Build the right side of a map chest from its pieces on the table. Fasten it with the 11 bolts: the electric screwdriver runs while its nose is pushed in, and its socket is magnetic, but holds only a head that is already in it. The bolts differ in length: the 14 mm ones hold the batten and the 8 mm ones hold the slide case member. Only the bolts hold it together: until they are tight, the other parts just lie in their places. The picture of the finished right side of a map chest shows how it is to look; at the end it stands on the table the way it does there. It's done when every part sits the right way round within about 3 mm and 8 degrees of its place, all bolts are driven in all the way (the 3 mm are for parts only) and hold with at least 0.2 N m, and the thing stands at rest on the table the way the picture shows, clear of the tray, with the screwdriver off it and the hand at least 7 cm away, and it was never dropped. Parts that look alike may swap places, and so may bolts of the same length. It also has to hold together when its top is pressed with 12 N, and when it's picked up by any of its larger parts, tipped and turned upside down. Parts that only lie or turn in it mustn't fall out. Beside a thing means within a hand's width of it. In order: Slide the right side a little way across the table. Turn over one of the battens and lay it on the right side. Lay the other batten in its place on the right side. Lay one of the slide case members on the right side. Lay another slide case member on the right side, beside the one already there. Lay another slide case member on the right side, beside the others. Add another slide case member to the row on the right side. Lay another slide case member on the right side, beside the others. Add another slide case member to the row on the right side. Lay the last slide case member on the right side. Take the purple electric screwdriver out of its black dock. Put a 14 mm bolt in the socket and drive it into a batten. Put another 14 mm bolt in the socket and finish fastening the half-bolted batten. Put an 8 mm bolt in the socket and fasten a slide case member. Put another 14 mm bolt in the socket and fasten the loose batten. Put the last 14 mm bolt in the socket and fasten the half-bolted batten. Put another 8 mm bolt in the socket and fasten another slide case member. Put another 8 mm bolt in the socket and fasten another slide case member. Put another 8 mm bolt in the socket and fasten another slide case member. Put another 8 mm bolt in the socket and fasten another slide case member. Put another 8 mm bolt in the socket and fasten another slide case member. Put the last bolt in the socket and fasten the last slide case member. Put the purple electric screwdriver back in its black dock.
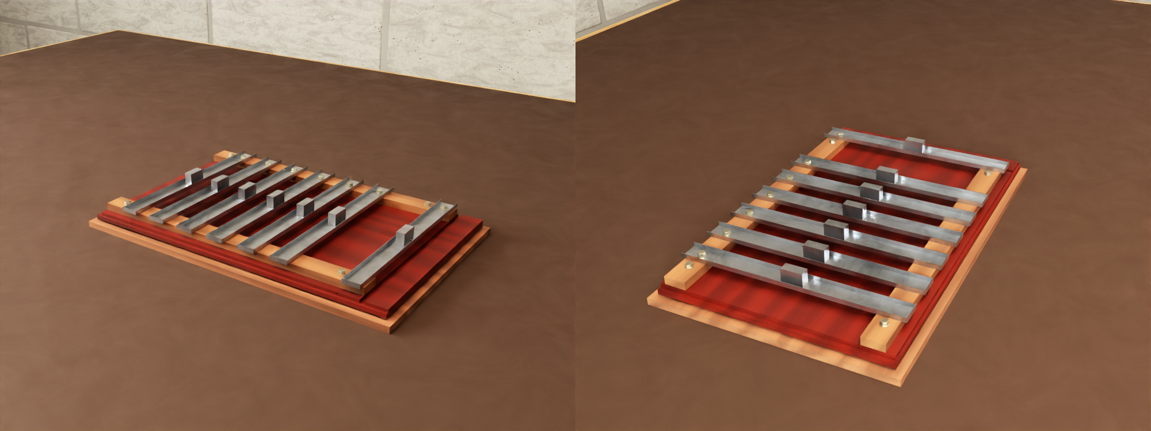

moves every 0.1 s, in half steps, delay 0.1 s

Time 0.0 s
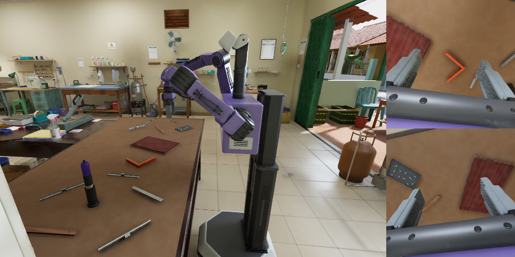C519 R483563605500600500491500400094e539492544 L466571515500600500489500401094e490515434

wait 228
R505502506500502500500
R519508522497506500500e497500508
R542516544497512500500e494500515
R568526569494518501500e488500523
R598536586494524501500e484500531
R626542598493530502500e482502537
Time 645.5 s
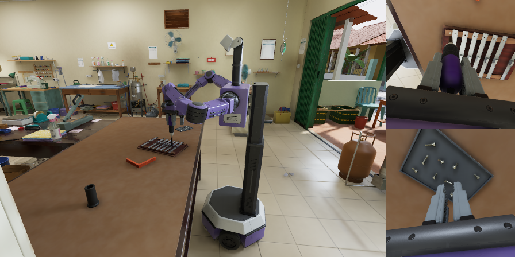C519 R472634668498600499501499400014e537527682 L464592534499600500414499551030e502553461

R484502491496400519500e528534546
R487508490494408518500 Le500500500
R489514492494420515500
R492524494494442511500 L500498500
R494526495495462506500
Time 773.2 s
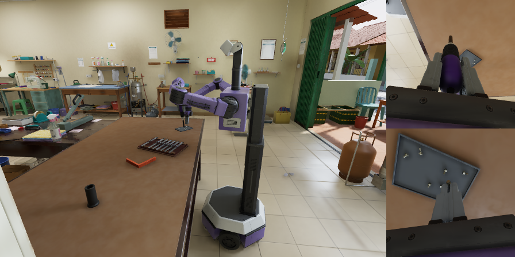C519 R483634675489599501524502597002e559543701 L476587613509597523410498543030e478542518

R480492490498418539500 L481496641523490492500
R481492488494418538500 L484500631522492494500
R482490487489418537500 L488508606518494496500
R484492485485418536500 L493514582514496498500e516526562
R488492483479418534500 L499518552
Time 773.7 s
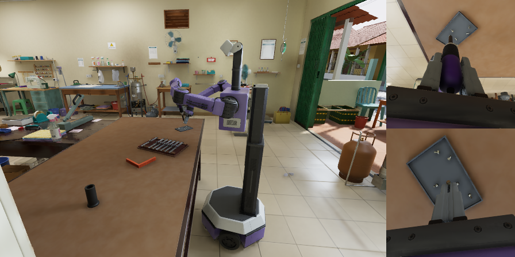C519 R479632673465593485464501593002e571549705 L472587642513592537408498538030e480547540

R488492483474418531500 L503518530
R492492481472418527500
R493492482469420524500 L500506503
R495492484472430521500
R496492485474442518500
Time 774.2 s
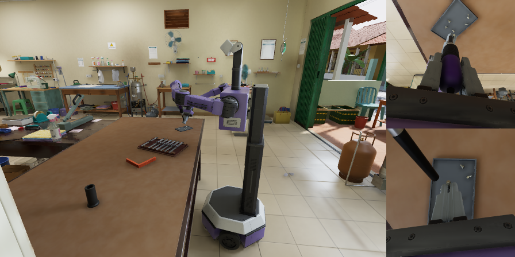C519 R476631670466579449418501556002e572557707 L472590649512591541407496537030e482551546

R498494489483460512500
R500496493490476507500
hold
R501498498
R500498500500498500500
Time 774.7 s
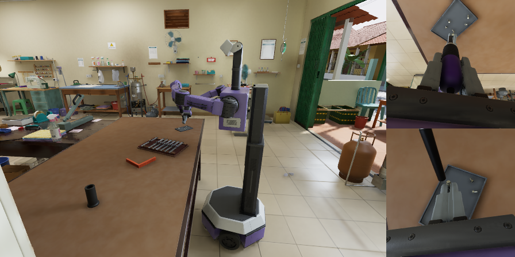C519 R475630668477569431405499531002e566560705 L472590649512591541407496537030e482551546

hold
hold
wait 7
L498500499
L493504500
L490508500
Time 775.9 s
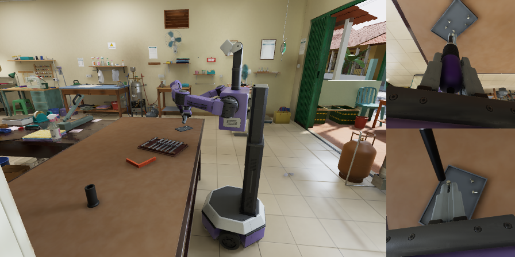C519 R475630668478569431405499530002e566560705 L472590649512591541407496537030e482551546

L492512501
L496514505
L501512506
L502510507
L502506504
